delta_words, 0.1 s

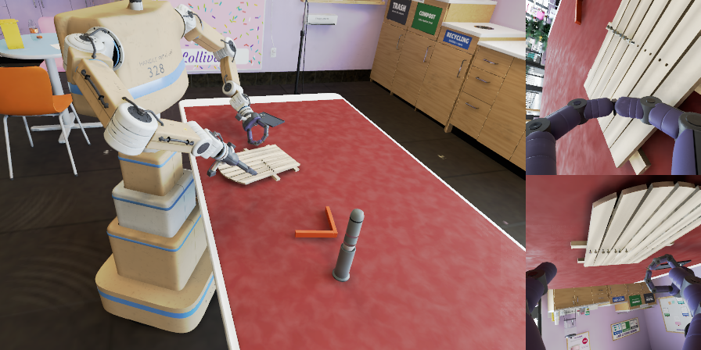R -37 651 1044, 42 65 64, -73 -18 66, 110, tips 0 -64 146, 0 63 147. L 44 701 1296, 48 43 -77, -62 78 4, 1, tips 0 10 130, 0 -8 131. Base. Camera 758, 3 56 83, 100 -6 0

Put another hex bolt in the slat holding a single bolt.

R right 0t500500500i500500500 L left 1 up 2 near 10 tipnear 5 ccw 3 tipleft 4 close 1t500495497i500507496 B500500500
